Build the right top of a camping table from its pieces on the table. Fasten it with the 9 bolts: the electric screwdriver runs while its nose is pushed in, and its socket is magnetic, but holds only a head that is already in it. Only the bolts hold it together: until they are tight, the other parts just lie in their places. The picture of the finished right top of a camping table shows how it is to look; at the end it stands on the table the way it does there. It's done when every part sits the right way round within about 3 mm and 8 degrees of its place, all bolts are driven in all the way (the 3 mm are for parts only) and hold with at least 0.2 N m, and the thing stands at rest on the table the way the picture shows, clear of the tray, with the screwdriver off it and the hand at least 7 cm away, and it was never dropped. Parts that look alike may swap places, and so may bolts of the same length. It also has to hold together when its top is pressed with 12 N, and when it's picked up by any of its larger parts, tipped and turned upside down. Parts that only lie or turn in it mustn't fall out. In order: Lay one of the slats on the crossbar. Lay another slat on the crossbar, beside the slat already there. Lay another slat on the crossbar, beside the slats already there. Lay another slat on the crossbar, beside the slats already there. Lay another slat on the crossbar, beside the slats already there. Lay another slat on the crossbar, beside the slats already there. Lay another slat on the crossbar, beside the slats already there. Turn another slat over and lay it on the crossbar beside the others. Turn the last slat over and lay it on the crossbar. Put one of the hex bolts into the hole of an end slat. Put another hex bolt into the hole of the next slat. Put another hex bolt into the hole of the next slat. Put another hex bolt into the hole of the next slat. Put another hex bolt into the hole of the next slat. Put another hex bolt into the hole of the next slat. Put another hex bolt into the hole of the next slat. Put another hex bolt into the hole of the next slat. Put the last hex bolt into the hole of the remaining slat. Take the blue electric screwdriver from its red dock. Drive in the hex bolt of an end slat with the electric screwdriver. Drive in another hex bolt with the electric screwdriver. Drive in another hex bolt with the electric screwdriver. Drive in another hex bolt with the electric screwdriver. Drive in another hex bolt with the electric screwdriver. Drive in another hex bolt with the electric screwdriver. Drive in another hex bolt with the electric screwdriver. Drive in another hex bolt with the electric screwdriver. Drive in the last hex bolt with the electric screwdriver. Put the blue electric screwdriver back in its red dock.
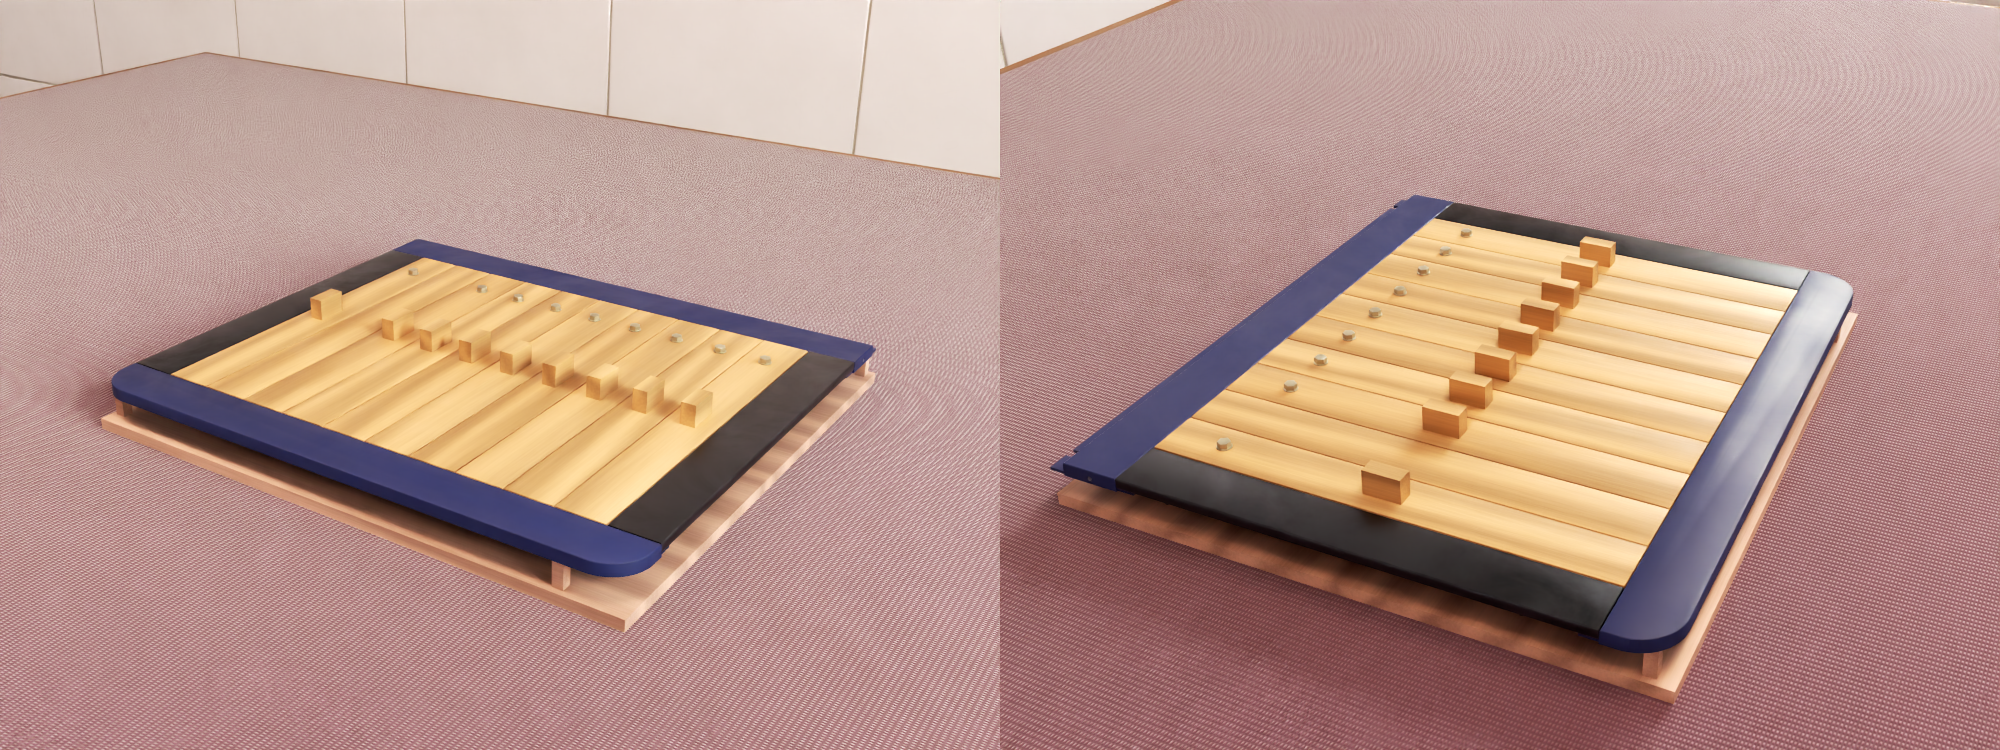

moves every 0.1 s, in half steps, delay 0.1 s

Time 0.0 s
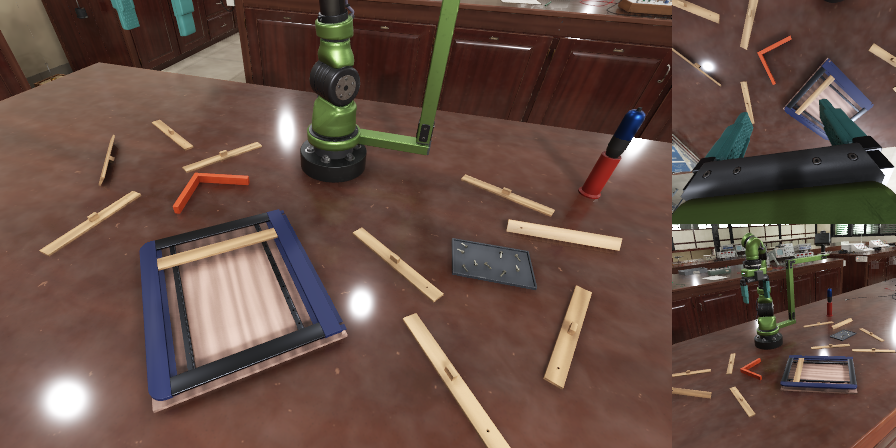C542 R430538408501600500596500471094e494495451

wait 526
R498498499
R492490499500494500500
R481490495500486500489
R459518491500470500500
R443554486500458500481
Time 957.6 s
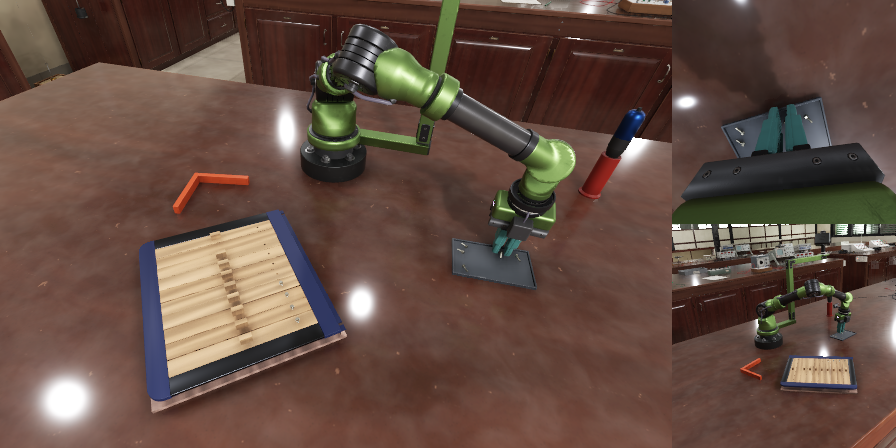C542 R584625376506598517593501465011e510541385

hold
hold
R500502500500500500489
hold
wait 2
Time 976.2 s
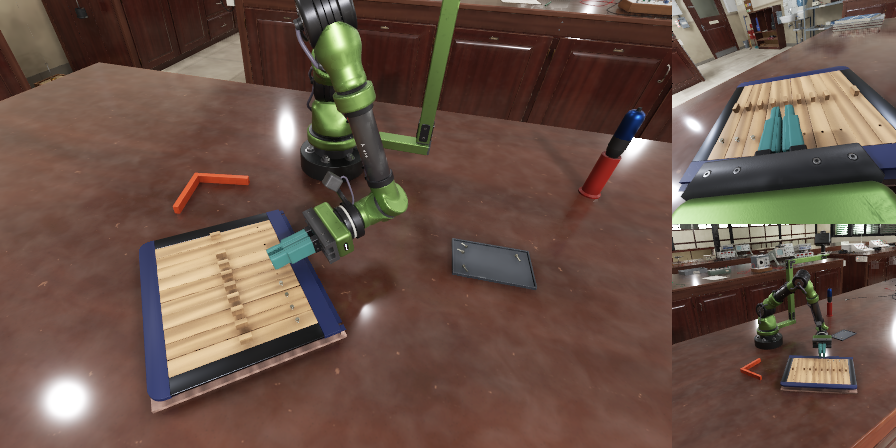C542 R474612354412522457456499590006e496527392

R500510500
R500506500
hold
hold
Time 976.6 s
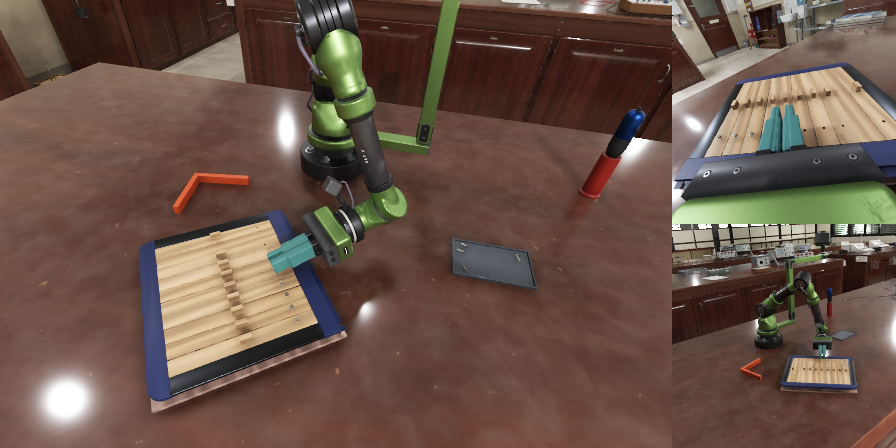C542 R474613354413523457456500590006e496529391

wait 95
R500500500499500502500
hold
R502502501499500502500
R500504500
R500506500
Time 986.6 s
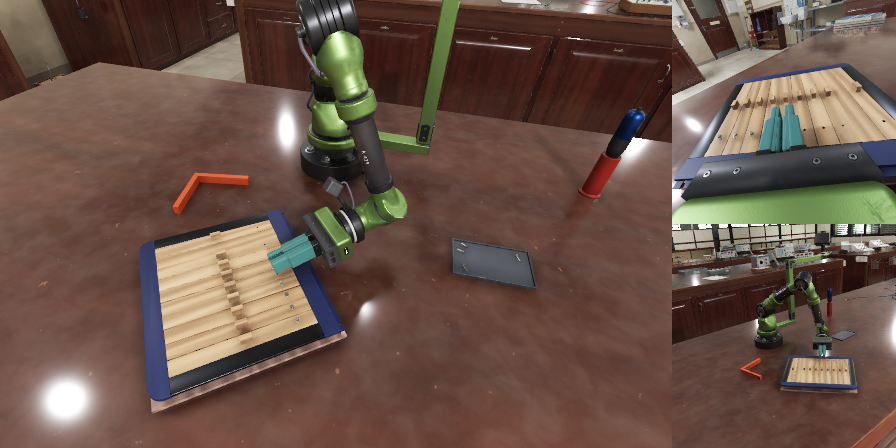C542 R474614354412522457456499590006e497530391

hold
R501504498
R501504498
hold
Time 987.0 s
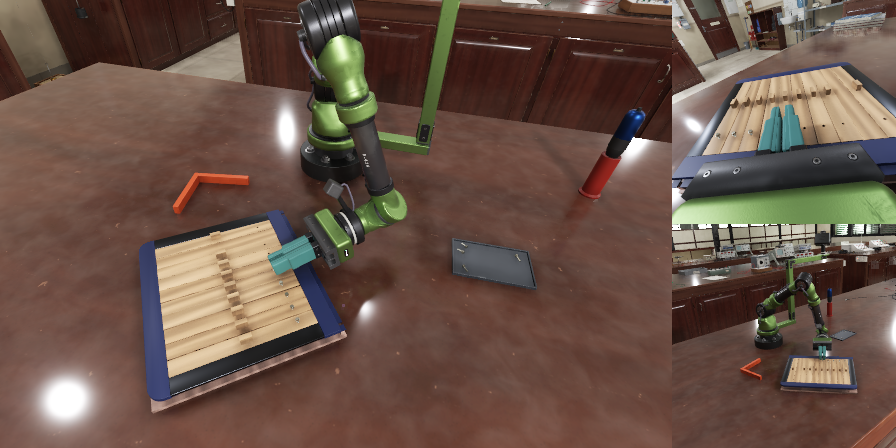C542 R474615354412521457456499590006e497530390

R503506499
hold
hold
hold
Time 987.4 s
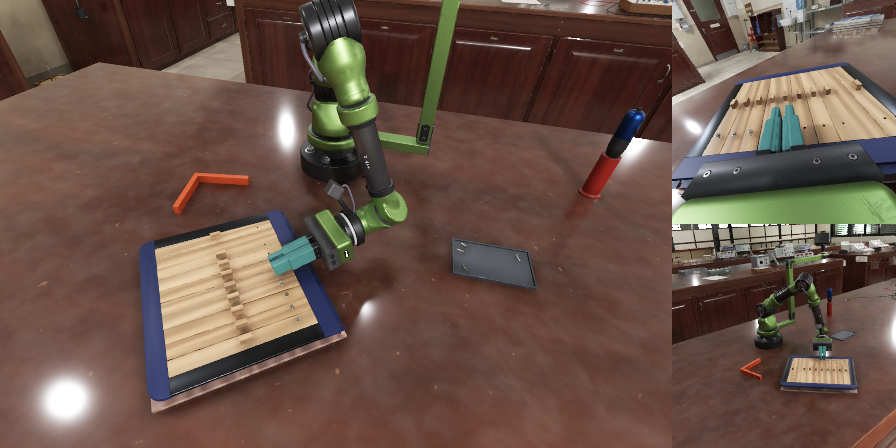C542 R474615354412520457456499590006e498531390

hold
hold
hold
hold
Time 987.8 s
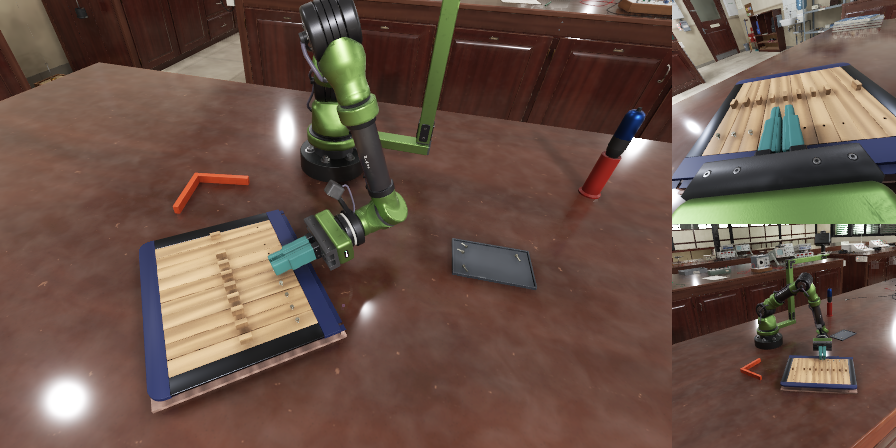C542 R474615354412520457456499590006e498531390

hold
hold
hold
hold
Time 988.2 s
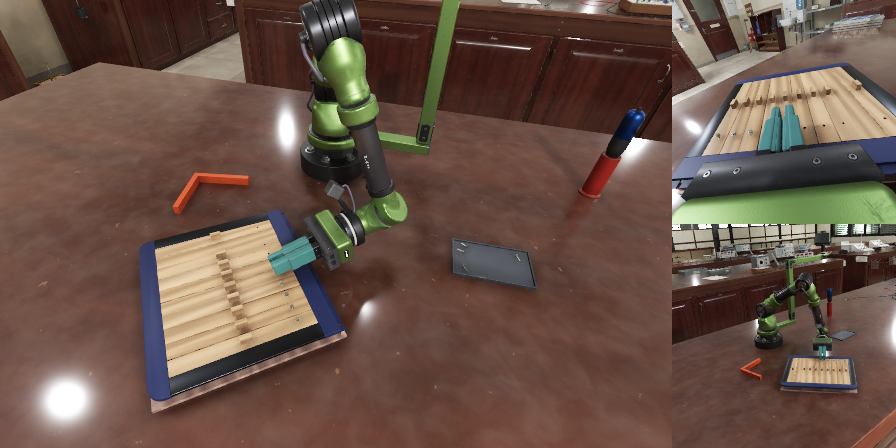C542 R474615354412520457456499590006e498531390

hold
hold
hold
hold
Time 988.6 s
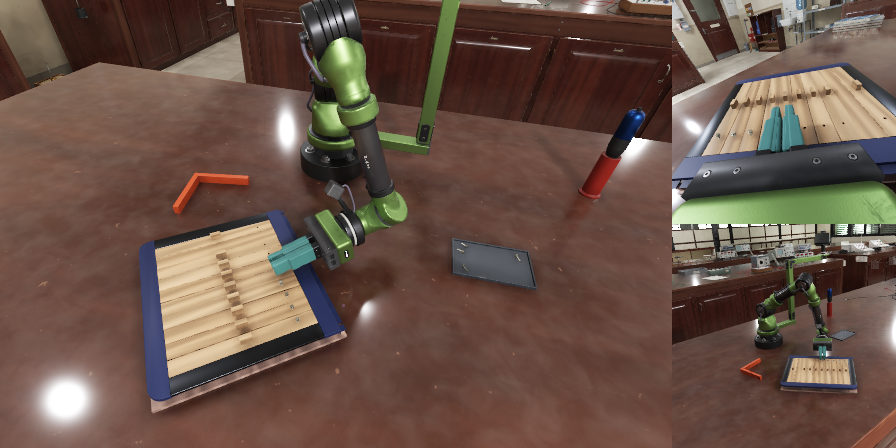C542 R474615354412520457456499590006e498531390

hold
hold
hold
hold
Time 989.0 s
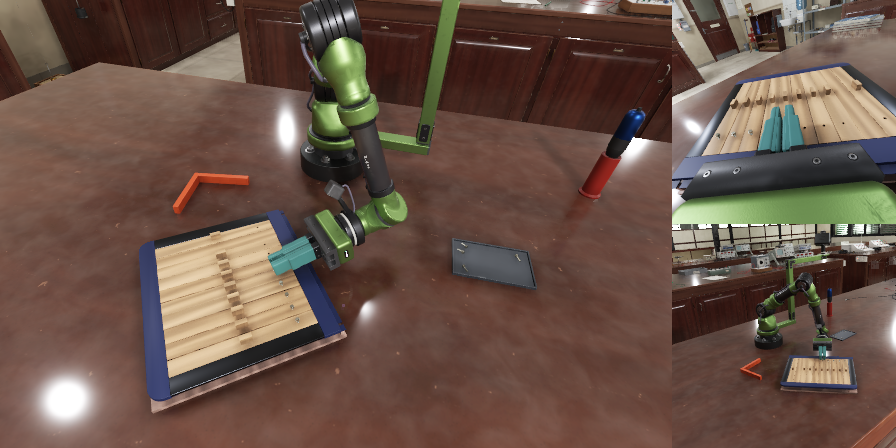C542 R474615354412520457456499590006e498531390

hold
hold
hold
hold
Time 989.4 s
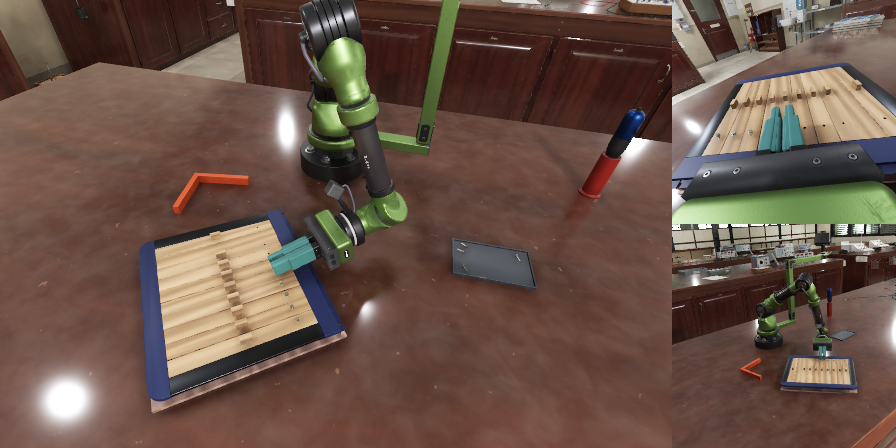C542 R474615354412520457456499590006e498531390

hold
hold
hold
hold
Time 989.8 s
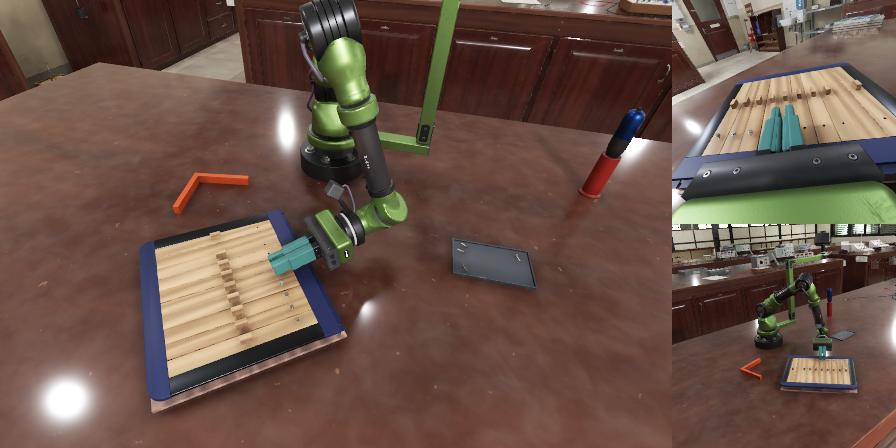C542 R474615354412520457456499590006e498531390

hold
hold
hold
hold
hold
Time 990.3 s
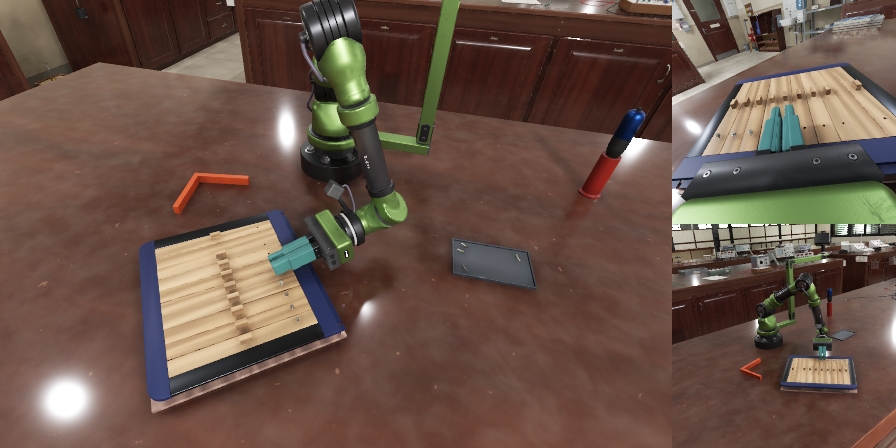C542 R474615354412520457456499590006e498531390

hold
hold
hold
hold
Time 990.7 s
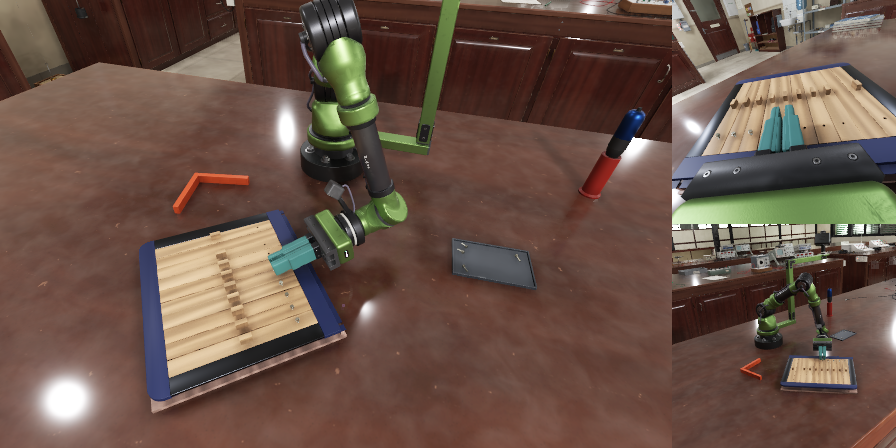C542 R474615354412520457456499590006e498531390

hold
hold
hold
hold
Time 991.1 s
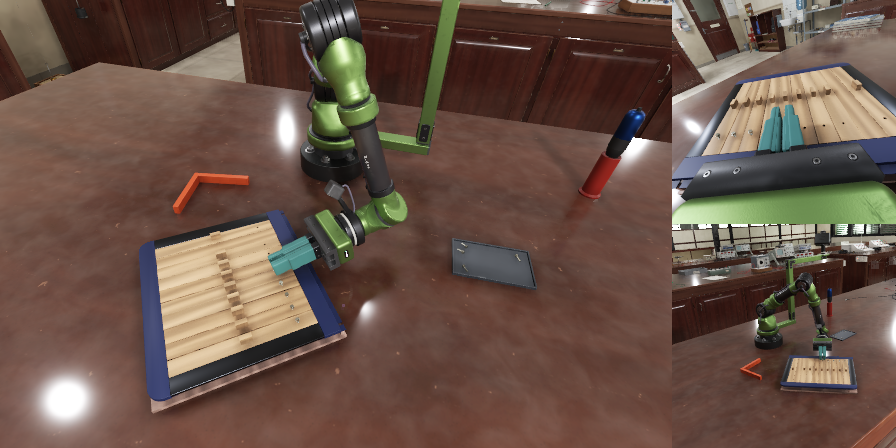C542 R474615354412520457456499590006e498531390

hold
hold
hold
hold
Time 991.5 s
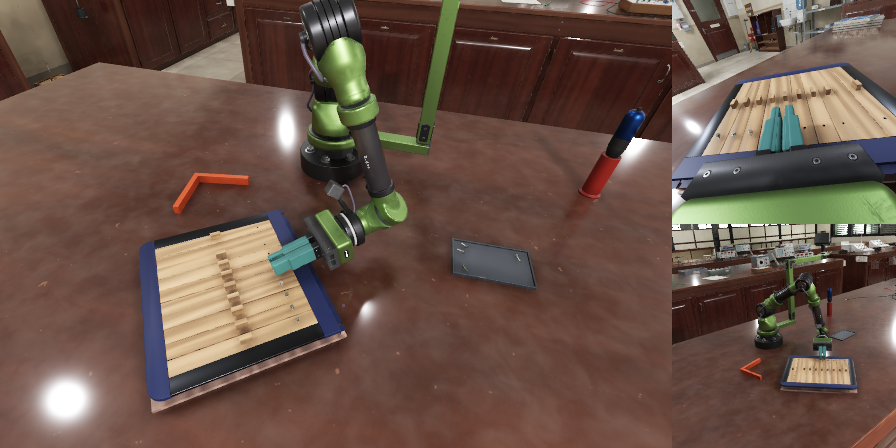C542 R474615354412520457456499590006e498531390

hold
hold
hold
hold
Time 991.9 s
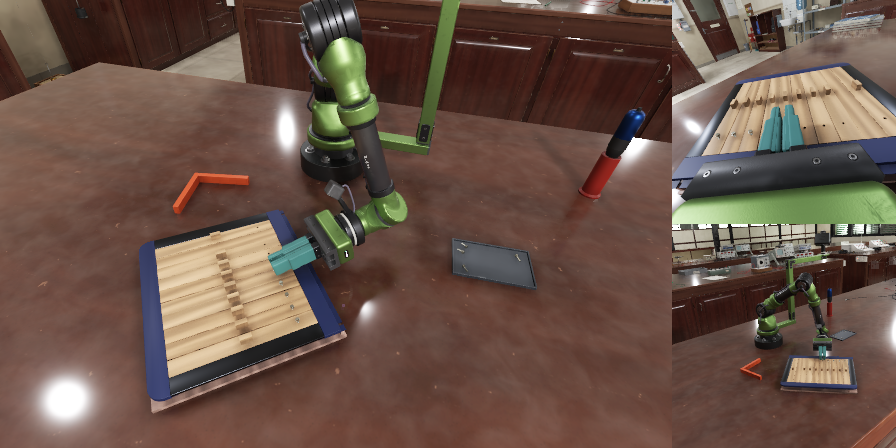C542 R474615354412520457456499590006e498531390

hold
hold
hold
hold
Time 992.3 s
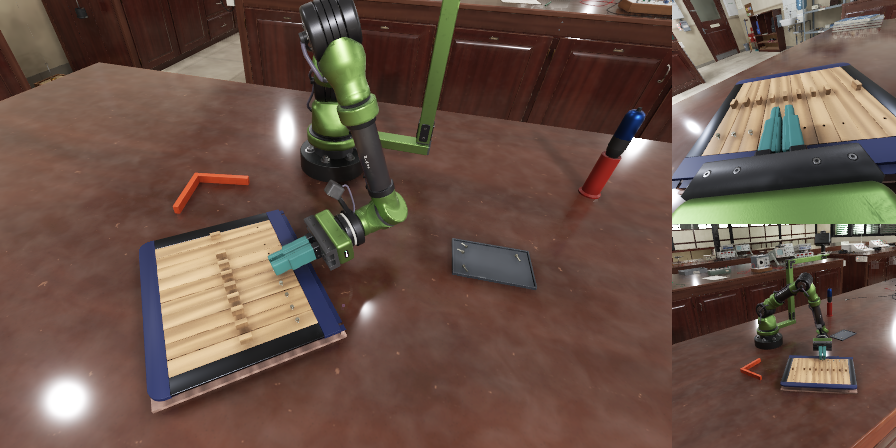C542 R474615354412520457456499590006e498531390

hold
hold
hold
hold
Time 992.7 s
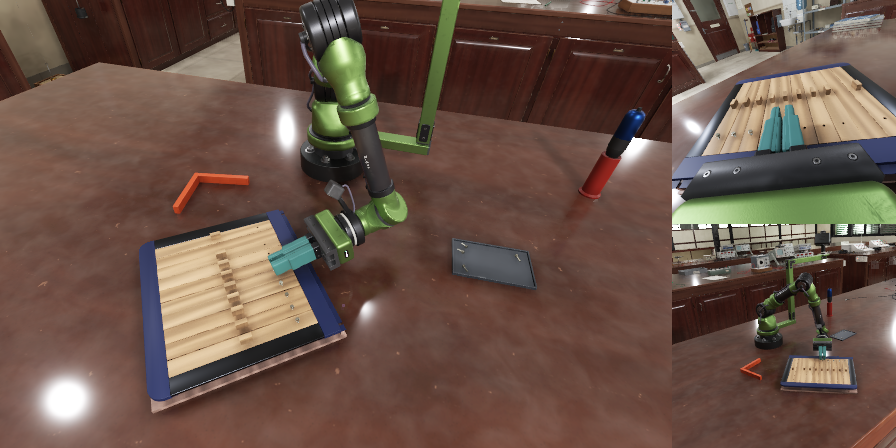C542 R474615354412520457456499590006e498531390

hold
hold
hold
hold
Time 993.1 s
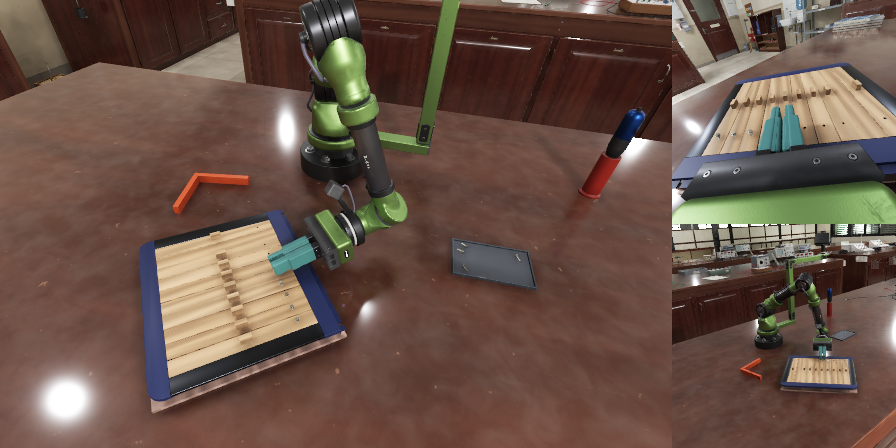C542 R474615354412520457456499590006e498531390

hold
hold
hold
hold
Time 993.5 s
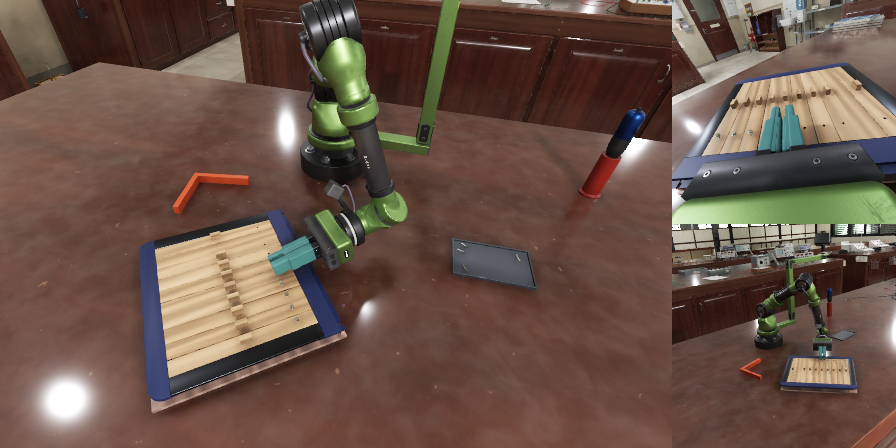C542 R474615354412520457456499590006e498531390

hold
hold
hold
hold
